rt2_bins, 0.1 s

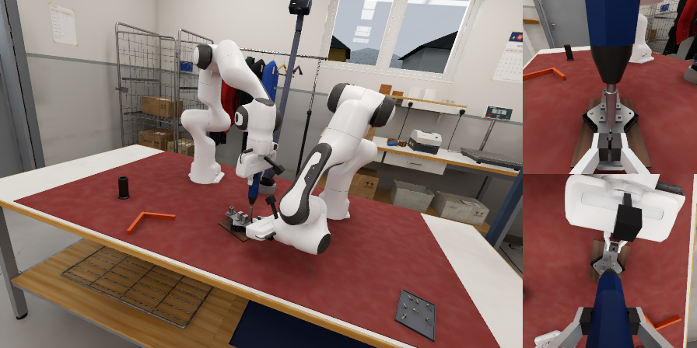R 431 56 229, 0 1 -100, 97 -26 0, 34. L 451 94 80, -42 -88 -20, -90 43 0, 3. Camera 1262 304 576, -90 -25 -35, -31 94 13

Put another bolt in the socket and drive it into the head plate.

0 128 129 126 128 128 128 178 128 128 127 128 128 128 234
